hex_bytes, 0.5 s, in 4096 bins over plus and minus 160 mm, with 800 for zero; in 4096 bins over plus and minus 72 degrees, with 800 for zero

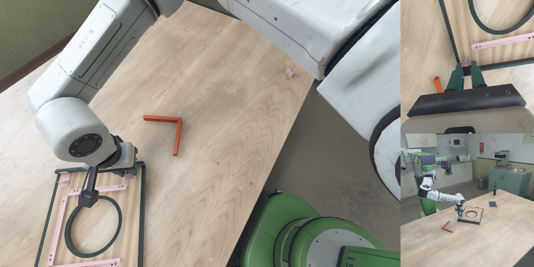R -191 465 126, 0 100 0, -99 0 -10, 21. Base. Head -57 63. Camera 534, 0 89 45, 100 0 0

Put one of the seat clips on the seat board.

7EC801893800800800D40800800800800800
